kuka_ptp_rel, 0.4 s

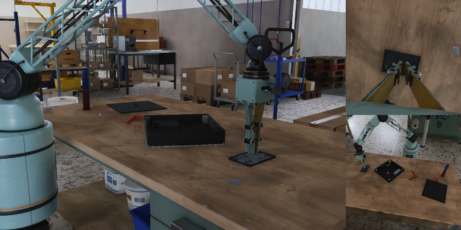R joints 46 46 89 0 45 40, 625 -626 50, 0 0 -100, -100 -6 0, 11. Torso joints 5. Base. Camera -323 -1336 419, 62 75 -22, 77 -64 0

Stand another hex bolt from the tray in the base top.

PTP_REL {A1 -0.34, A2 0.08, A3 0.87, A4 -0.02, A5 -0.95, A6 -0.65}
